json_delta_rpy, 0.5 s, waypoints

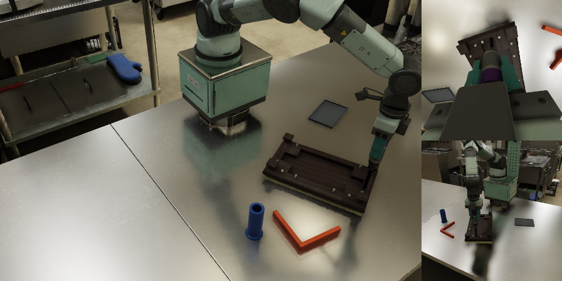R 576 92 186, 0 0 -100, 33 -94 1, 33. Camera 972 -709 882, -63 42 -65, 56 83 0

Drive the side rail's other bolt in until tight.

{"arm": {"position": {"x": -0.5, "y": -0.8, "z": -5.0}, "rotation": {"roll": 0.1, "pitch": 0.2, "yaw": 0.0}, "grip": 0.00}}
